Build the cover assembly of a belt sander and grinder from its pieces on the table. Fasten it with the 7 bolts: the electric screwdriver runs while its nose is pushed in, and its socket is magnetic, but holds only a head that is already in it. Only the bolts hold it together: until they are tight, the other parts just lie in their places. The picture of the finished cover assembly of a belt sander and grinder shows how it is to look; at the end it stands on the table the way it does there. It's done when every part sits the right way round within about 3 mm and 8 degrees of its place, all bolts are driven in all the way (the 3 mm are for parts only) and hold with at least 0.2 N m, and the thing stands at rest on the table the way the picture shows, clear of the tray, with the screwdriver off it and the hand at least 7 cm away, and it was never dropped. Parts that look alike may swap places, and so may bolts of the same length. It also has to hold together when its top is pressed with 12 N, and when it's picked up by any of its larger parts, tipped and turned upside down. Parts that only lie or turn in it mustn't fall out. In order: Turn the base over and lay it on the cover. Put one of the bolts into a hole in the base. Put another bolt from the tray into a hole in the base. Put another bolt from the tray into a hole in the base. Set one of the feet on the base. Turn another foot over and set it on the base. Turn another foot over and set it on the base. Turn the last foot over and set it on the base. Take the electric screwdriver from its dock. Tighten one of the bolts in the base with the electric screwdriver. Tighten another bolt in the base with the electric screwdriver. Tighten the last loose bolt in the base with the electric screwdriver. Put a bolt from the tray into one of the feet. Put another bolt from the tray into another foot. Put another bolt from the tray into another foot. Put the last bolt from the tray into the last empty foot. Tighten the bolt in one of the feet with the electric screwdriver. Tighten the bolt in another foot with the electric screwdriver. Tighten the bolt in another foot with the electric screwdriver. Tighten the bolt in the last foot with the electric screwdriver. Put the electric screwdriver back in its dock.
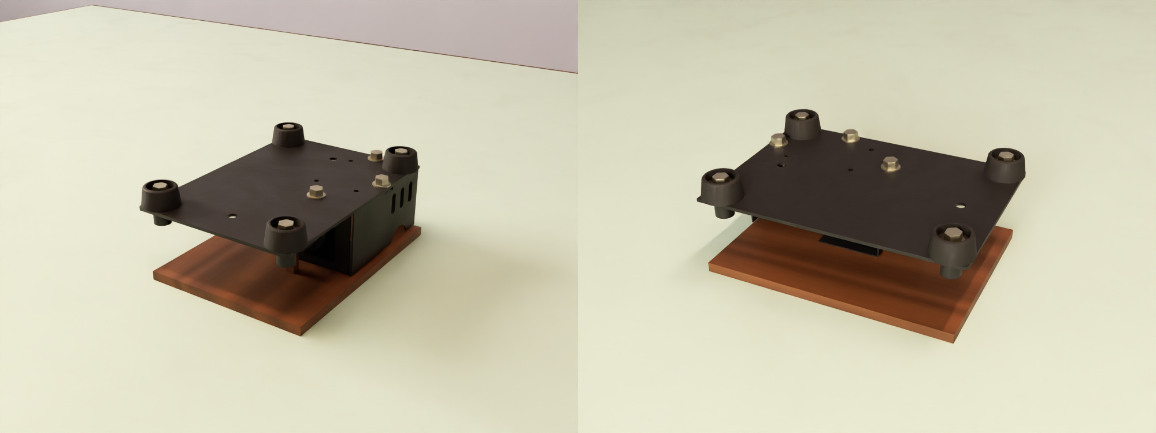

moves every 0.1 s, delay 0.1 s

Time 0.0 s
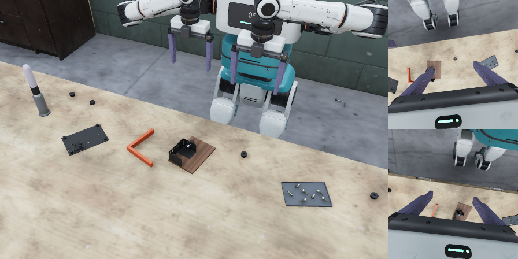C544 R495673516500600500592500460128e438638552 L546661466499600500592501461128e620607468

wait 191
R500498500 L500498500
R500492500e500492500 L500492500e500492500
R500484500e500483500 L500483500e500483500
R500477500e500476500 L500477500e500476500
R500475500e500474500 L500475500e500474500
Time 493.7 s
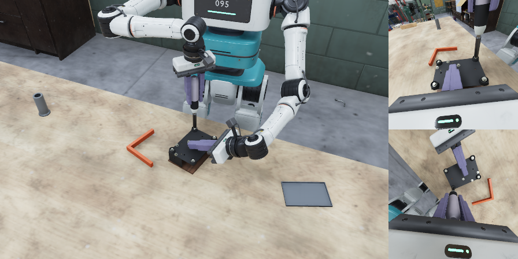C544 R498684478500600501407501463029e431627509 L494716456425545548554501584000e586681486

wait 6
R498502499
R498495498
R499490498
R499487499
R498487505
R496491510e492487505
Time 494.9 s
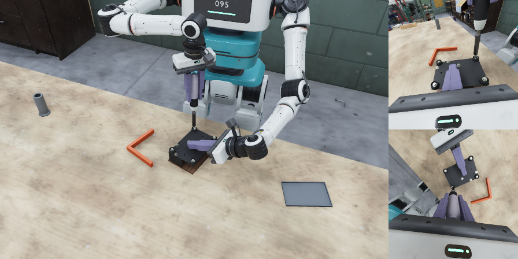C544 R498681477499600501407499463029e431625509 L494716456425545548554501584000e586681486

R494495514 Le499501501
R493499515e489494508
R495501511
R498499503501500500500
hold
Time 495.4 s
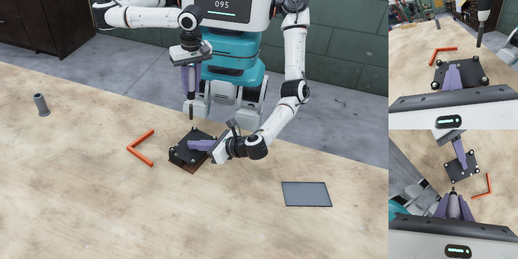C544 R495678484499600500407499463029e427621512 L494716456425545548554501584000e586682486

R500500499
hold
hold
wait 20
R504501495
R509503489
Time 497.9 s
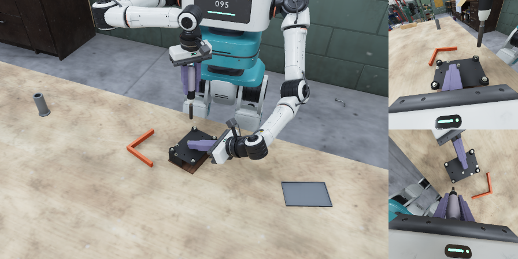C544 R495678484499600501407500463029e427621512 L494716456425545548554501584000e586682486

R511505486
R511506486
R510506487
R509505489
R505506493
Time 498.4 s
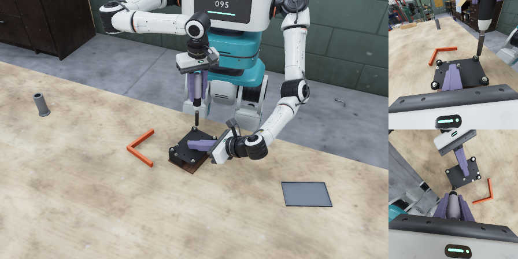C544 R501681477499600501407500463029e433622508 L494716456425545548554501584000e586682486

R502507497
R499504500
R498501501
R498500500
R498500500
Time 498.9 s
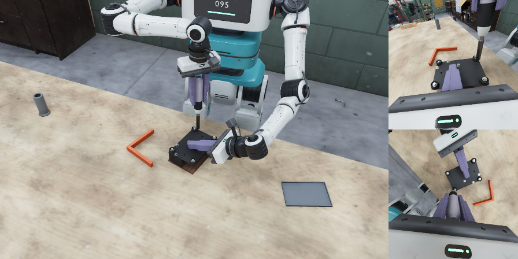C544 R501684476499600501407500463029e434624507 L494716456425545548554501584000e586682486

R497500500
R497499500
hold
hold
hold
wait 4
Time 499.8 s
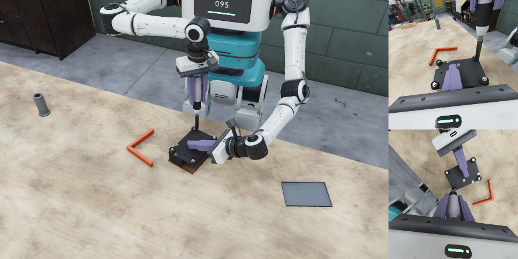C544 R500684477499600501407500463029e433624508 L494716456425545548554501584000e586682486

hold
R500497500
R501494500
R500491502
R497492505
R492492510
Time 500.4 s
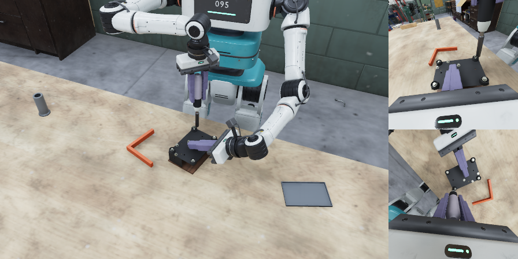C544 R500681477499600501407500463029e433623508 L494716456425545548554501584000e586682486

R488493515
R488494515
R491495512
R495496507
R498498503
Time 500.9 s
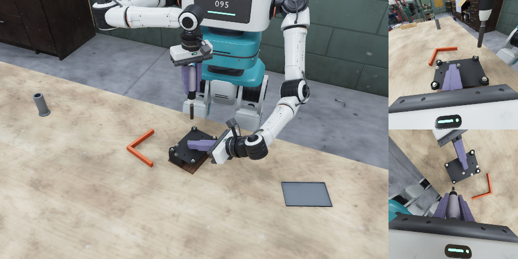C544 R496678484499600501407500463029e427621512 L494716456425545548554501584000e586682486

hold
hold
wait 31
R501501495
R503504489
R505506485
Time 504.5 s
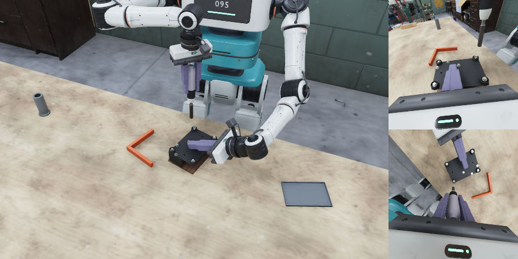C544 R495678484499600501407500463029e427621512 L494716456425545548554501584000e586682486

R507506484
R506505488
R503504493
R501503496
R500502498
